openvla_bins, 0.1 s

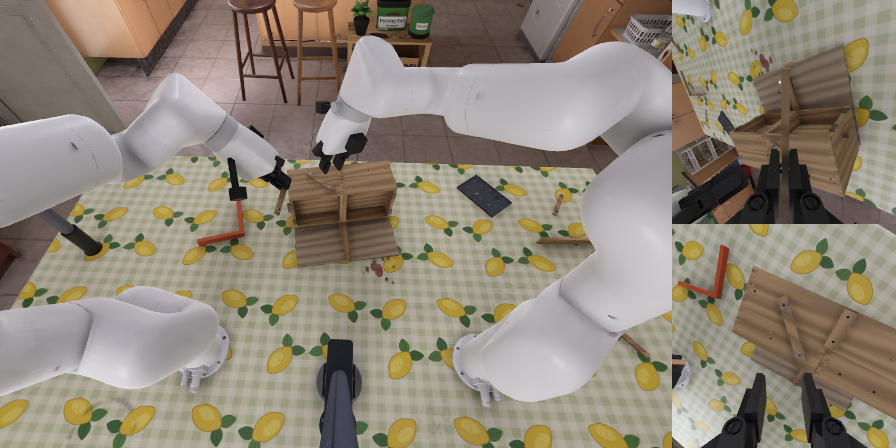R -8 -149 742, -29 53 80, 82 -29 49, 32. L -129 -101 709, 59 47 66, -79 16 59, 7. Camera 796, 0 -55 -83

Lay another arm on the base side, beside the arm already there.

137 128 116 121 123 151 91 144 120 126 124 129 122 1
